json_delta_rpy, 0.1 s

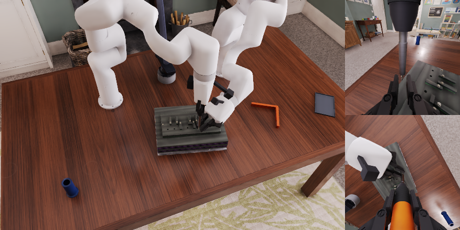R 478 -28 1055, 1 2 -100, 79 -62 0, 30. L 469 -5 904, 33 -91 -26, -94 -34 1, 16. Camera 1114 -387 1861, -60 23 -77, 35 94 1

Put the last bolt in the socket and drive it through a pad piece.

{"right": {"grip": 0.00}, "left": {"position": {"x": -0.6, "y": 2.9, "z": 0.3}}}
